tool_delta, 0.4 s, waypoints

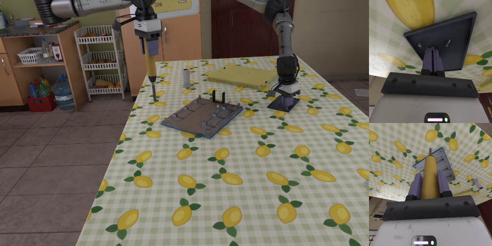R -131 248 1004, 0 100 0, -56 0 83, 31. L 419 553 1185, 15 99 8, -44 0 90, 2. Base. Camera 571, -3 47 88, 100 6 0

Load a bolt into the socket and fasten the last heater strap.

R500500498500500500469 L500500482500502501498
